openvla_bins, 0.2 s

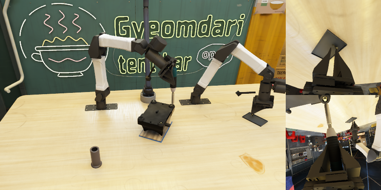R 156 -65 1149, 78 62 0, 36 -45 82, 31. L 633 97 1302, 8 89 45, 45 -43 78, 14. Camera 761, 1 -87 -49

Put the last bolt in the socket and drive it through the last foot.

128 128 128 128 128 128 71 127 128 128 131 178 153 47
